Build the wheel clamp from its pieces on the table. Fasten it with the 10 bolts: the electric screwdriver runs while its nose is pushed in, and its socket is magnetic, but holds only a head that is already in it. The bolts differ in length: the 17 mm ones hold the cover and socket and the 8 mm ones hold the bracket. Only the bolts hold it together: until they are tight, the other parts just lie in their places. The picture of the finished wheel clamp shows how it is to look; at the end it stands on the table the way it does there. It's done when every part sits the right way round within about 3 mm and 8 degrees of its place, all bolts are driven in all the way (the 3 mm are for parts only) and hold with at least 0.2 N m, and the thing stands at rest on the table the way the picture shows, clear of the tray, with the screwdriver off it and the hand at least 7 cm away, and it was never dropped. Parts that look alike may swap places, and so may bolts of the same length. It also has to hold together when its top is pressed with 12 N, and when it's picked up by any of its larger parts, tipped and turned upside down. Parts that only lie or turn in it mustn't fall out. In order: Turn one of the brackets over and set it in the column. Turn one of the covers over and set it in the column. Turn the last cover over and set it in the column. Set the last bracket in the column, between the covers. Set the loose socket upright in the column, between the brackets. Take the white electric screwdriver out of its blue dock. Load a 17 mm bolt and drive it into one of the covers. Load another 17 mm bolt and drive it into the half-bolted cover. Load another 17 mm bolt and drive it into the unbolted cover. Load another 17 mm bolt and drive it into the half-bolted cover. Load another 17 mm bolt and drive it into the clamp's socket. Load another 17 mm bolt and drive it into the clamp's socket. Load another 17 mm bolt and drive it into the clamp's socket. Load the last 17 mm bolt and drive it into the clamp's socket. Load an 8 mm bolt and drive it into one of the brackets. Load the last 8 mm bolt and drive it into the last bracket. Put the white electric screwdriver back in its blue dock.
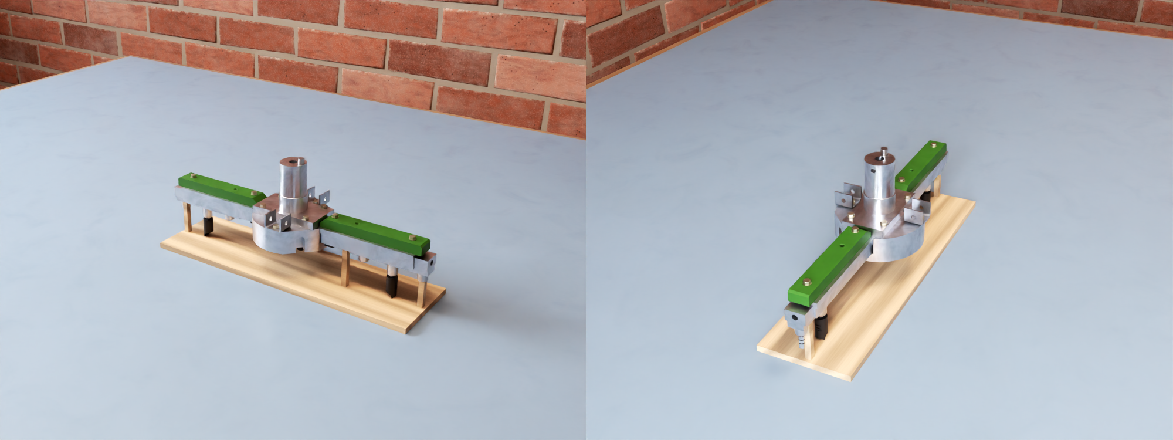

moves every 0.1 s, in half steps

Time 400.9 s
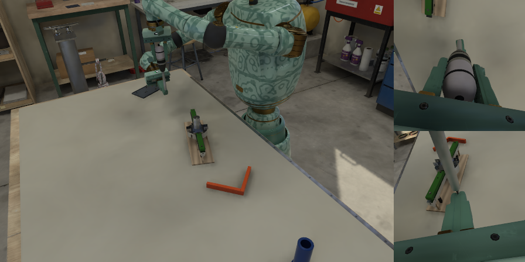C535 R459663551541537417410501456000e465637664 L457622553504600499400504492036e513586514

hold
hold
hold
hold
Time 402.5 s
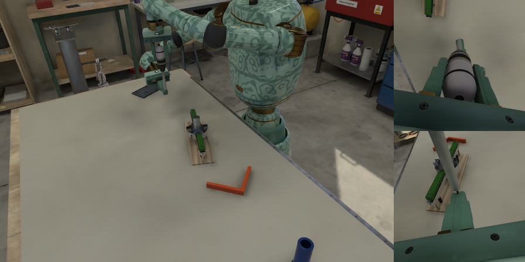C535 R459663551541537417410501456000e465637664 L457622553504600499400504492036e513586514

hold
L500498500500500502500
hold
hold
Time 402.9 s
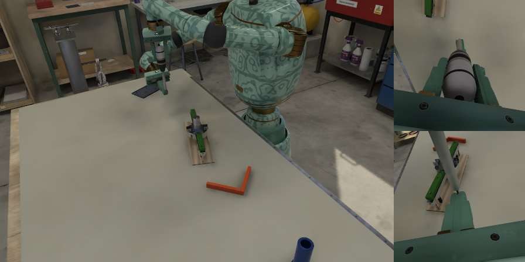C535 R459663551541537417410501456000e465637664 L457622553504600498400504493036e513586514

hold
hold
hold
hold
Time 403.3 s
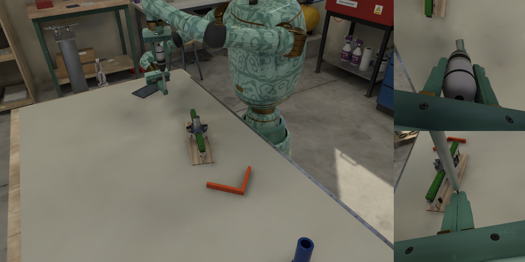C535 R459663551541537417410501456000e465637664 L457622553504600499400504492036e513586514

hold
hold
hold
hold
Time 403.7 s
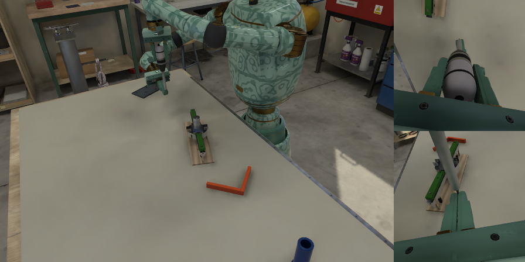C535 R459663551541537417410501456000e465637664 L457622553504600499400504492036e513586514

hold
hold
hold
hold
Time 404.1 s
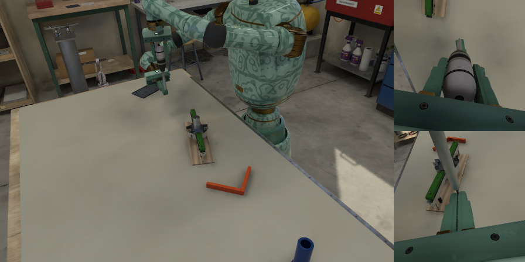C535 R459663551541537417410501456000e465637664 L457622553504600499400504492036e513586514

hold
hold
hold
hold
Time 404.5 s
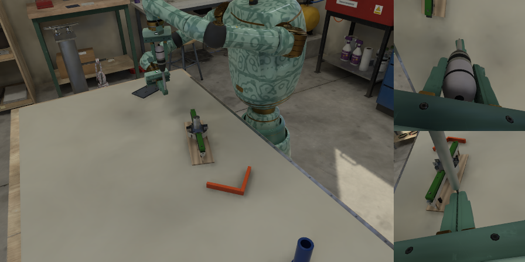C535 R459663551541537417410501456000e465637664 L457622553504600498400504492036e513586514

hold
hold
R502500500500500500514
R502500500500500500510
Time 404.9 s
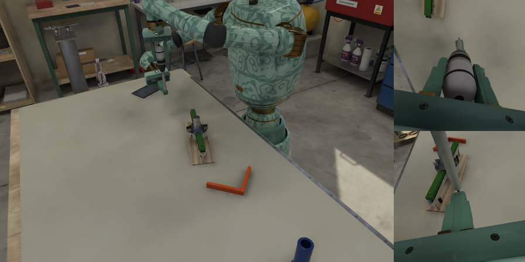C535 R459663551541537417410501456000e465637664 L457622553504600498400503492036e513586514

hold
hold
R500500502
R491504518502502498500
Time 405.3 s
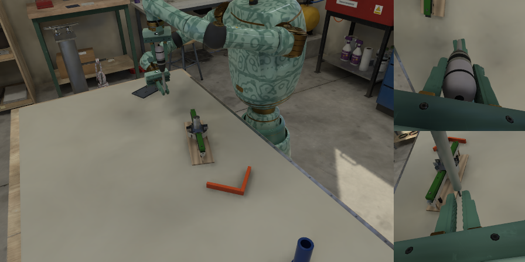C535 R459663551541537417410501456010e465637664 L457622553503600499400503492036e513586514

R481508537508504498500
R468518561522514497500
R458526577536522493500 L504494500
R454532587544528493500 L510486492500504500500
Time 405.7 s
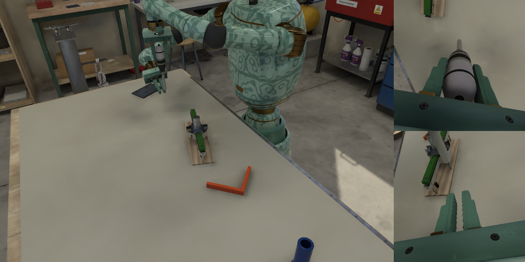C535 R452667563534548419406511466010e466632672 L457622553503600499400503492036e513586514

R453534589546532493500 L519478479500510500500
R451534591544536495500 L535488455500518500500
R451534593542536497500 L554506432502526500500
R451534591542538497500 L564518418502530500500
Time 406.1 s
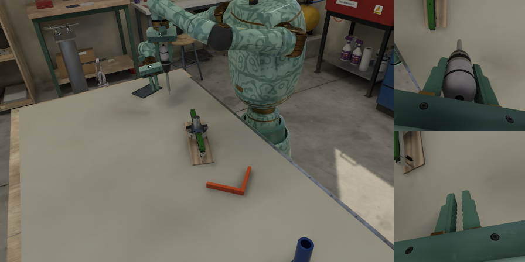C535 R442675584517572432402521497010e467623683 L464621544502600499400502506036e518586502

R449532591540540499500 L568518414502532500500
R449530591538542501500 L566518418502532500500
R451530593536544503500 L566518422502530500500
R451530593536546507500 L564522424502530500500
